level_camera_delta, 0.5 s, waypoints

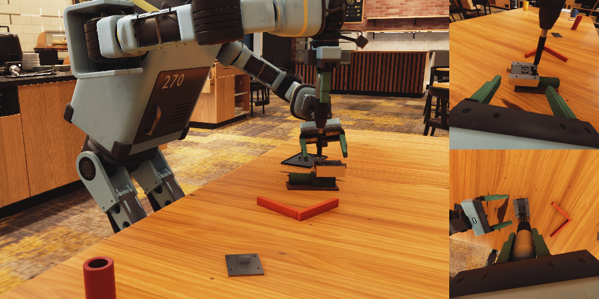R 239 135 1090, -1 100 -1, 5 -1 -100, 32. L 267 296 1150, -5 46 -88, -98 13 12, 92. Base. Camera 369, 0 24 97, 100 1 0

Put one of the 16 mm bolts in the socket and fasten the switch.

R500499500500500500468 L498517471501492515500
